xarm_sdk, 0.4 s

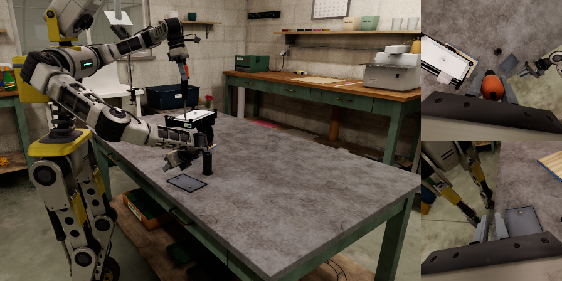R 412 -103 857, -58 50 -64, 64 77 1, 16. L 473 114 1172, 25 -5 -97, -18 -98 0, 34. Base. Camera 567 -1196 1336, 1 95 -32, 100 -1 0
right.set_servo_cartesian([412.5, -103.1, 857.0, 178.7, -50.0, 141.1])
right.set_gripper_position(120)
left.set_servo_cartesian([473.0, 113.6, 1172.3, 179.7, -14.6, -10.2])
left.set_gripper_position(263)
base.move(0.0, 0.0, 0.0)

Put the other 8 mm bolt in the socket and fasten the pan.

right.set_servo_cartesian([432.5, -126.0, 855.9, 179.4, -36.2, 165.6])
right.set_gripper_position(77)
left.set_servo_cartesian([503.0, 200.1, 1176.0, 179.9, -14.6, -2.3])
left.set_gripper_position(186)
